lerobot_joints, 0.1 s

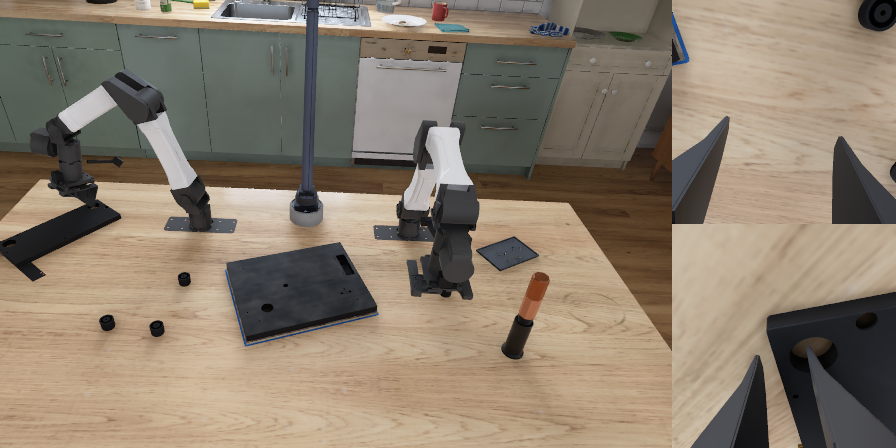R joints -99 19 104 52 81 -61, -4 -640 21, 14 -11 -98, 60 80 0, 32. L joints 0 26 75 80 89 -1, 397 297 109, -3 -1 -100, 2 100 -1, 75. Camera 1206 47 850, -81 3 -58, 0 100 5
{"right_j1.pos": -98.6, "right_j2.pos": 19.3, "right_j3.pos": 103.9, "right_j4.pos": 51.8, "right_j5.pos": 81.3, "right_j6.pos": -61.2, "right_grip.pos": 43, "left_j1.pos": 0.3, "left_j2.pos": 26.3, "left_j3.pos": 75.2, "left_j4.pos": 80.3, "left_j5.pos": 89.2, "left_j6.pos": -0.8, "left_grip.pos": 100}

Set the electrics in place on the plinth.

{"right_j1.pos": -98.6, "right_j2.pos": 19.6, "right_j3.pos": 104.3, "right_j4.pos": 51.1, "right_j5.pos": 81.3, "right_j6.pos": -61.2, "right_grip.pos": 43, "left_j1.pos": 0.3, "left_j2.pos": 26.3, "left_j3.pos": 75.2, "left_j4.pos": 80.3, "left_j5.pos": 89.2, "left_j6.pos": -0.8, "left_grip.pos": 100}
